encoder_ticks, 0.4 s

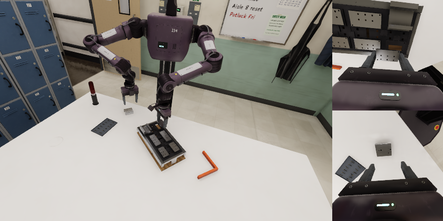R joints 49 63 -80 123 -76 -30 114, 308 -229 116, 0 0 -100, -52 85 0, 76. L joints 76 11 -100 73 -73 -9 -82, 488 17 117, 0 0 -100, -80 -60 0, 65. Torso joints 819. Base. Camera 1191 48 753, -79 -1 -61, -8 99 9
2609,2760,1133,3450,1181,1707,3343,76,2913,2176,906,2876,1215,1942,1120,65,819,0,0,2048

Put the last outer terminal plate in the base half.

2610,2757,1133,3449,1177,1707,3347,76,2913,2178,906,2877,1216,1942,1119,55,819,-12,-31,2048
